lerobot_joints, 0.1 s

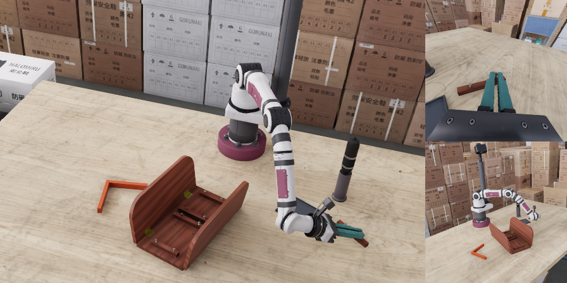R joints -26 79 63 51 89 13, 344 423 34, -42 84 -34, 89 45 0, 6. Camera 1606 226 1195, -79 -16 -59, -25 97 7
{"j1.pos": -26.0, "j2.pos": 79.1, "j3.pos": 62.6, "j4.pos": 50.6, "j5.pos": 89.4, "j6.pos": 13.4, "grip.pos": 8}

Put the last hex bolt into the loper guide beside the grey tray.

{"j1.pos": -26.1, "j2.pos": 79.3, "j3.pos": 62.1, "j4.pos": 50.6, "j5.pos": 89.4, "j6.pos": 13.6, "grip.pos": 0}
